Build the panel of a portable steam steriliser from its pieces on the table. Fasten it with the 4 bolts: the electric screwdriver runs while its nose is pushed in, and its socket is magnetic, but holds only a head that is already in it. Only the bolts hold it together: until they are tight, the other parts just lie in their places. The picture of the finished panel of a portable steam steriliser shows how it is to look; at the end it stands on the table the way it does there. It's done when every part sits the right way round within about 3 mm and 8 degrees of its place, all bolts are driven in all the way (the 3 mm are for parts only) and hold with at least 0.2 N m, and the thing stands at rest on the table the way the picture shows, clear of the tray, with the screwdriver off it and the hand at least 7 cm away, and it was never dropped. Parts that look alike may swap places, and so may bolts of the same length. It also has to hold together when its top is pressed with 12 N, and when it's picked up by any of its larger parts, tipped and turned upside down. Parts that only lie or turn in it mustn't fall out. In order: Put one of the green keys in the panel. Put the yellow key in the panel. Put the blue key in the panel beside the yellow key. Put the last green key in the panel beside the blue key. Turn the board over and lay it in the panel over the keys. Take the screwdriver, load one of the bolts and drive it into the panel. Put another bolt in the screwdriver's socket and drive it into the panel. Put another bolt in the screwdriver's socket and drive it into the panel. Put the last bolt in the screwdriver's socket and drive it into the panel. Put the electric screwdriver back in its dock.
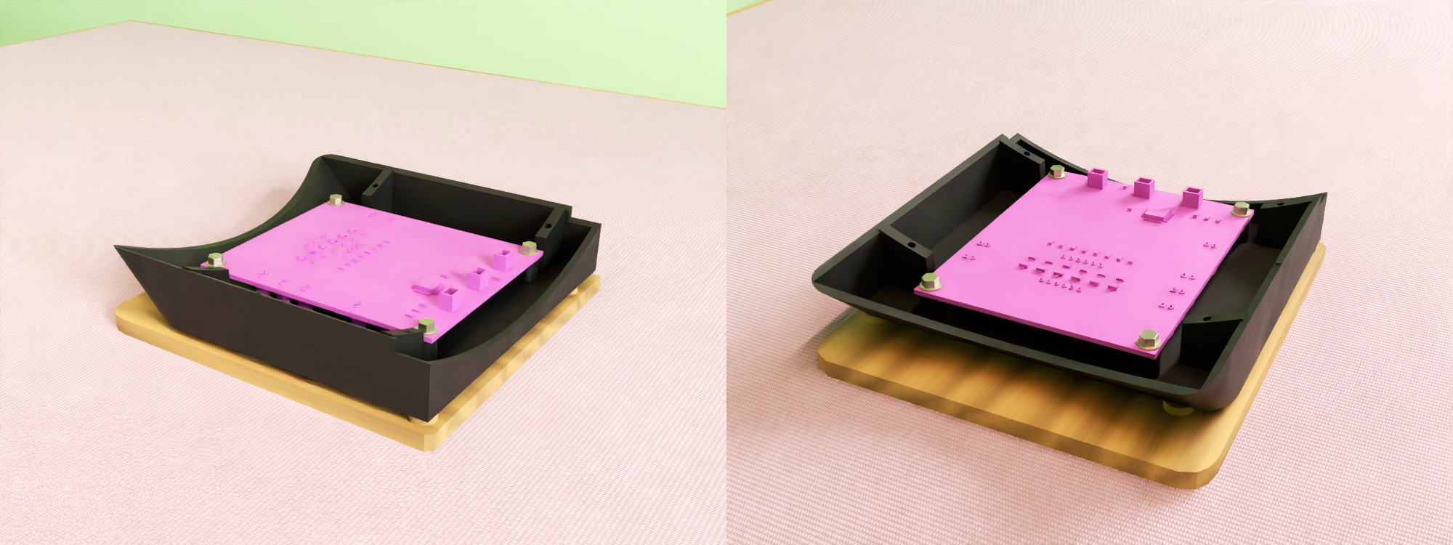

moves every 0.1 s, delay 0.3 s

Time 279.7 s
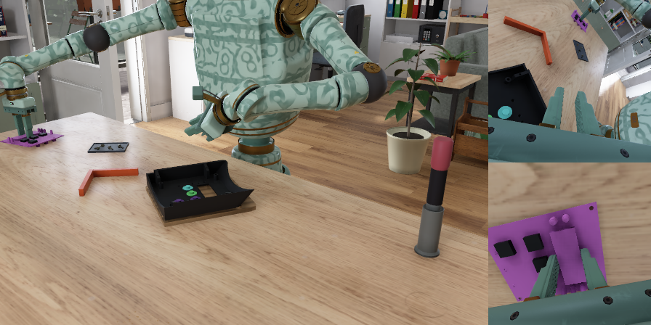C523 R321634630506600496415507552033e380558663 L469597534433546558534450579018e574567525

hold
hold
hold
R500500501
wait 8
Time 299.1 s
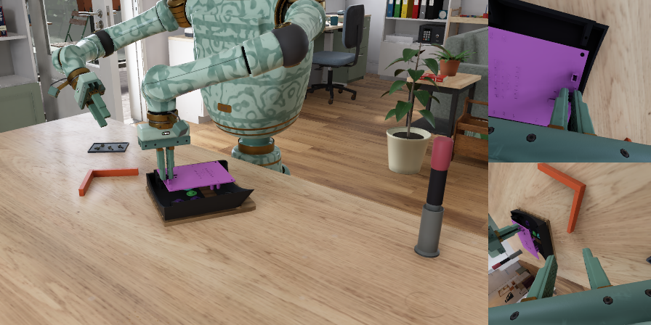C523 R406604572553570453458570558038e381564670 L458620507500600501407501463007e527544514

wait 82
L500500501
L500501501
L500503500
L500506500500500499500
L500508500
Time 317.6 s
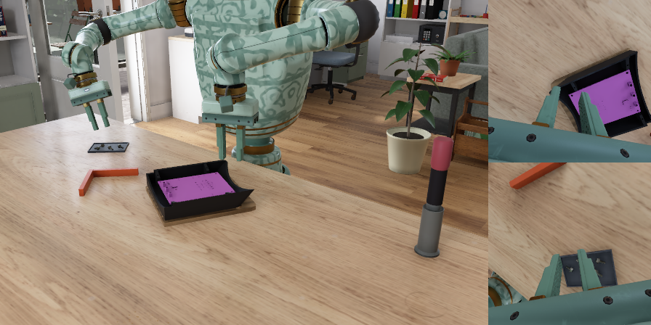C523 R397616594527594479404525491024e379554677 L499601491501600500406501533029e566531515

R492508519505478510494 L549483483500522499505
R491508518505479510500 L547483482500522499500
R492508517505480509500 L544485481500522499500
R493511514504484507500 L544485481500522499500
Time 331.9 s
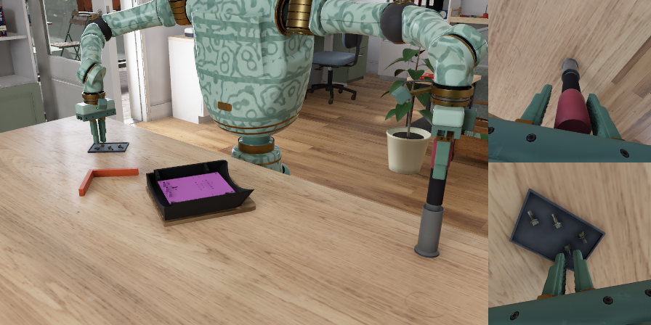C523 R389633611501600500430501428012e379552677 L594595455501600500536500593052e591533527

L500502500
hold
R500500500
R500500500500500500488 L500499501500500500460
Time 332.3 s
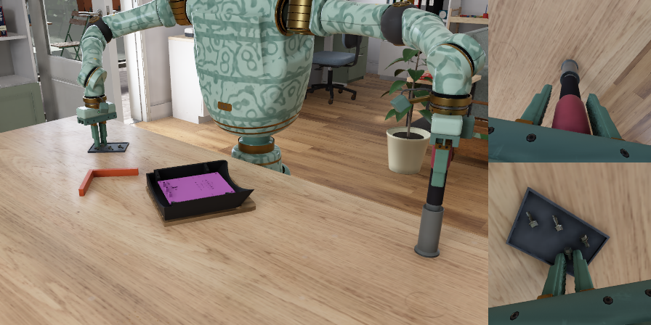C523 R389636610501600500431501427012e379554677 L594598456500600500536500593052e591534527

L500499501500500500460
L500499500500500500460
L500500500500500500490
L500500500499500500490
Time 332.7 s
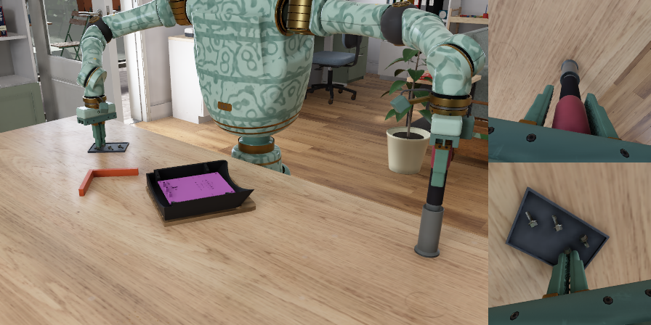C523 R389636610501600500431501427004e379554677 L594598456500600500536500593034e591534527

L500500500499500500490
hold
hold
hold
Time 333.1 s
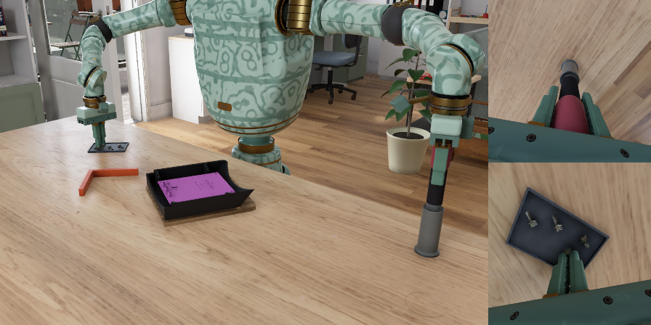C523 R389636610501600500431501427004e379554676 L594598456501600499536501593034e592534527

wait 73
L500499500
R500496500 L500493500
R499490500 L500485500
R502482496499500499500 L500471501
R507477491497499496500 L500459502
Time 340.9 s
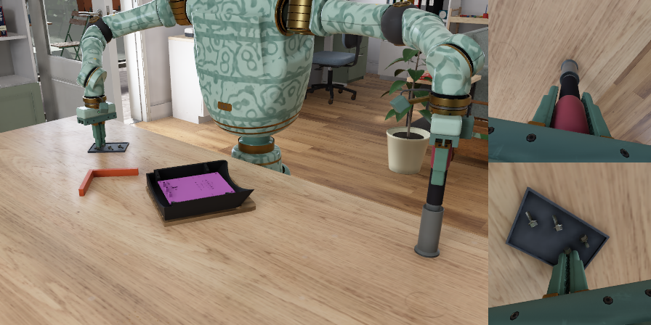C523 R389636610501600500431501427004e379554677 L594598456501600499536500593034e592534527

R515478479493498491500 L499455502
R523483468490497486500 L496457502
R529486463488497483500 L486465507
R532486461487497481500 L475475515
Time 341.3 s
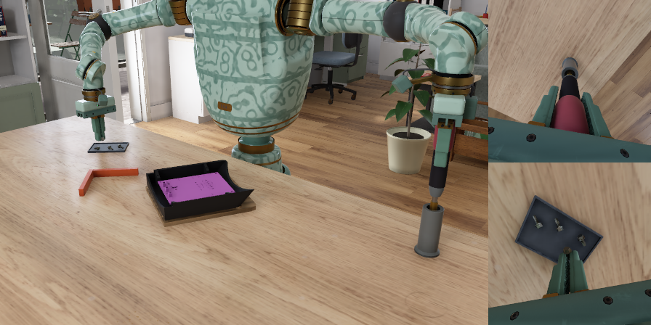C523 R390629608503600498432501427004e378551677 L594587456500600499536501593034e593532528

R534486460486496480500 L466484521
R535486459485496480500 L460491523
R535487458485497481500 L458494525
R534487458485497481500 L458494527
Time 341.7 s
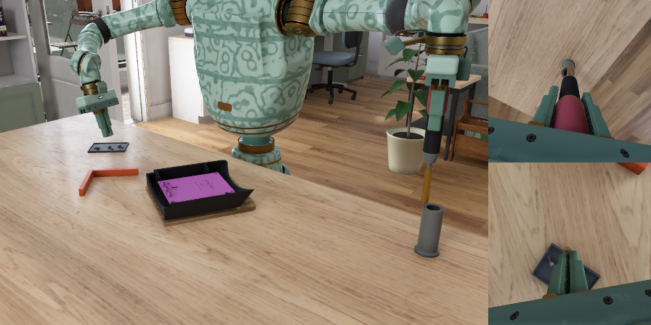C523 R402622593528595483436505424004e379554672 L589572459501600499536501593034e595530530

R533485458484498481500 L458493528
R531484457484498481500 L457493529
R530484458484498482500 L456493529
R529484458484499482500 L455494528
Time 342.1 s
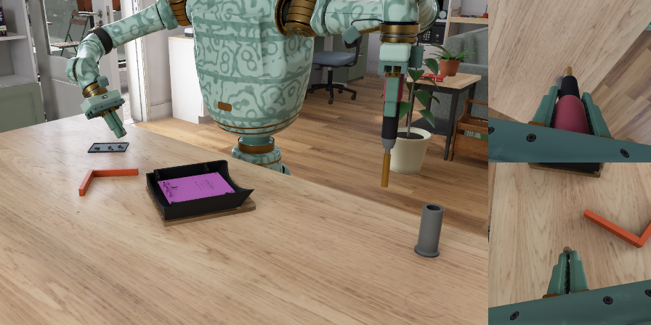C523 R418615575555577468442507419004e382562664 L571569469501600498536501593034e599532533

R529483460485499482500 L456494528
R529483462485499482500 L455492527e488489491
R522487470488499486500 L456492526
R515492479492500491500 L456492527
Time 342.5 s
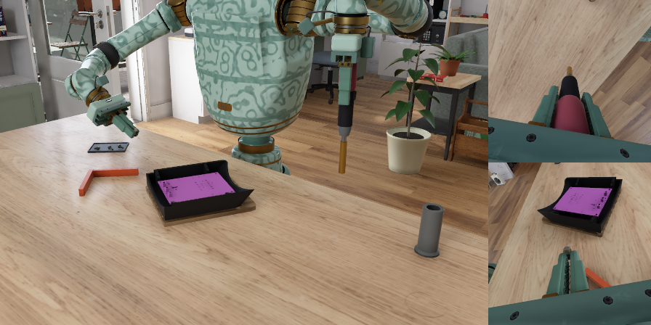C523 R431608557574550455447504416004e389573653 L551566481501600498536501593034e598531532

R507497489496500495500 L456494527e480488488
Re500505498 L456494527
R501499501499500500500 L457494528e474487487
Re498503502 L457495527
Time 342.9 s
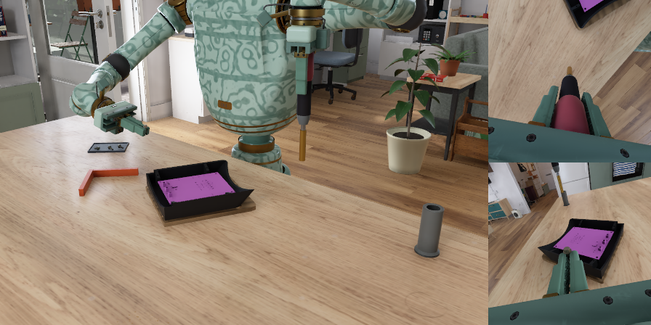C523 R441602543583525451449501414004e399580642 L532564492501600498536501593034e592527528

L456493526e468485488
L458495524
L457493523
L457495525
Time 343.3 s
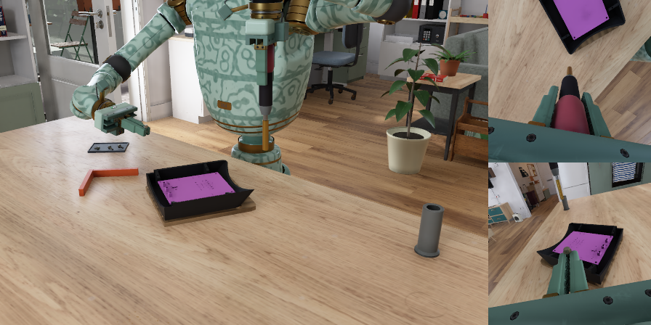C523 R441602542584523450449500414004e399581641 L513562502501600498536501593034e581522522

L456495526
L456494526
L457493527
L457493528
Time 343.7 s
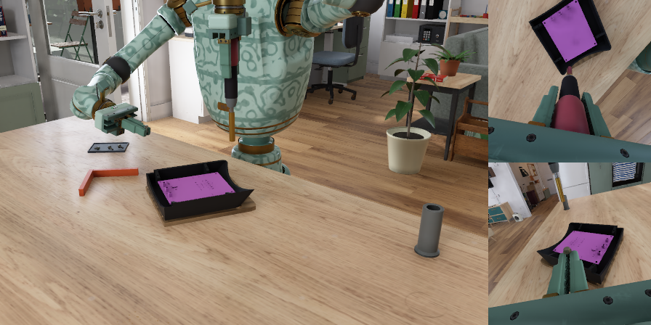C523 R442602543584523450449500414004e399581641 L494560512501600499536501593034e565517517

L457492527
L456492526
L457494526
L458495527
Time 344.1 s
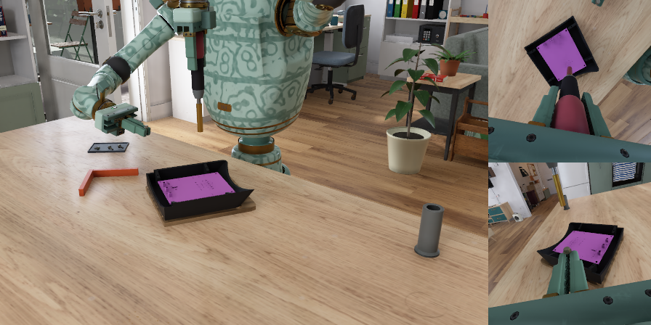C523 R442602543584523450449500414004e399582641 L475558523501600499536501593034e545514515

L460494527
L461494527
L469497522
L478502516
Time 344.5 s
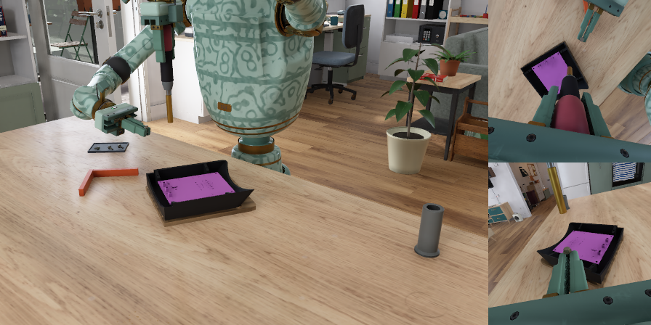C523 R442602543584523450449500414004e399582641 L455555534501600499536501593034e525511519

L488505509
L496505504
L500503501
hold
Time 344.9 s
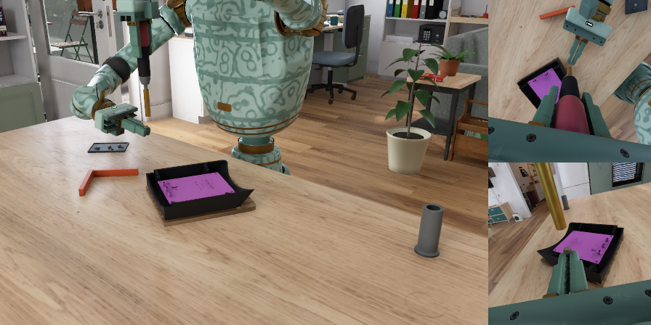C523 R441602543584523450449500414004e399581641 L441555543501600499536501593034e511510525

hold
hold
hold
hold
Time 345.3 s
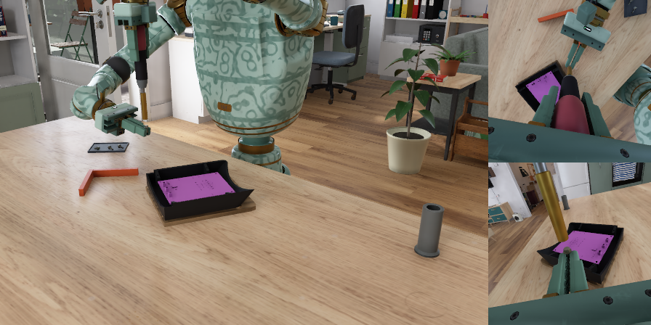C523 R442602543584523450449500414004e399582641 L440557543500600499536501593034e510511525

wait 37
L501499501
L501501501
L501505500
L501508500
L500507500
L499506500
L499504501
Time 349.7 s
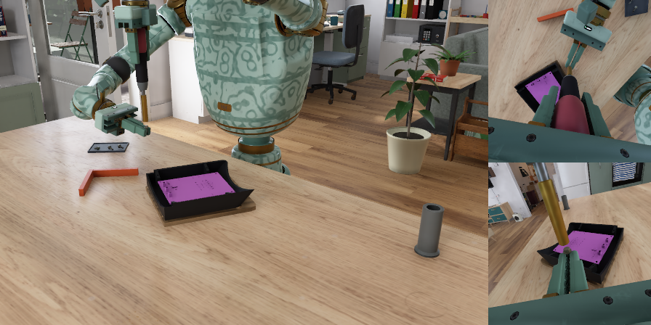C523 R442602543584523450449500414004e399582641 L440559543500600499536501593034e510512524

R500498500 L500503501
L500503500
L501504500
L501505500
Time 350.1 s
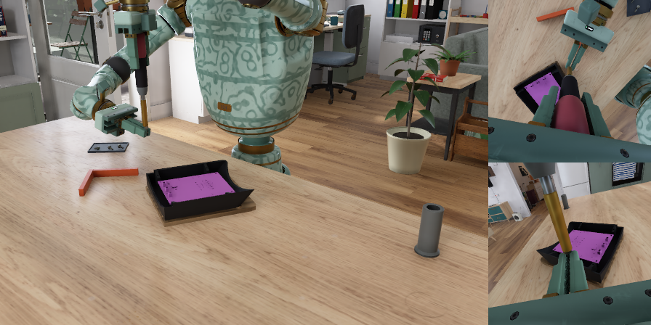C523 R441603543584523450449500414004e399582641 L440561543501600499536501593034e509514524

hold
hold
L500502501
R501498501 L500501501
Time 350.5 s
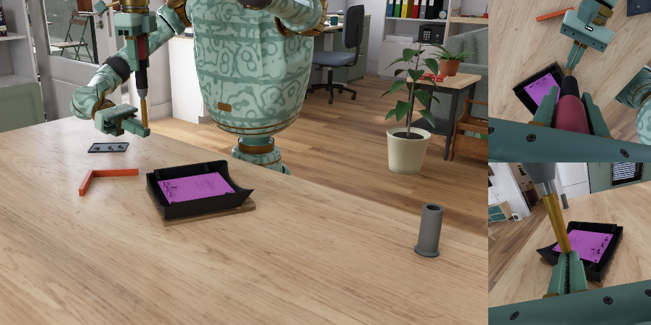C523 R441603542583524450449500414003e399581641 L440562543501600499536500593034e509514524

L500499501
L501498500
L501497500
hold
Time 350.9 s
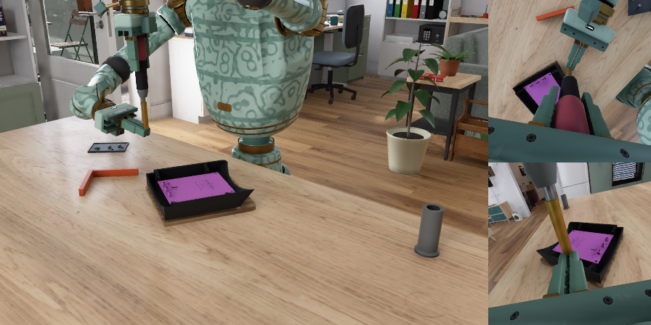C523 R441602542584523450449500414003e399581641 L440562543501600499536501593034e509514524

L501498501
hold
hold
hold
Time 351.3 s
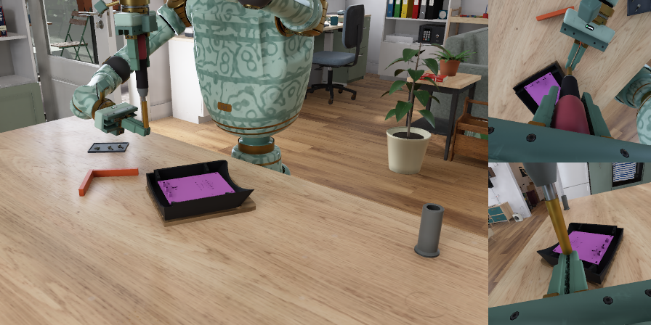C523 R441602542584523450449500414003e399581641 L440562543501600499536500593034e509514524

hold
hold
hold
hold
hold
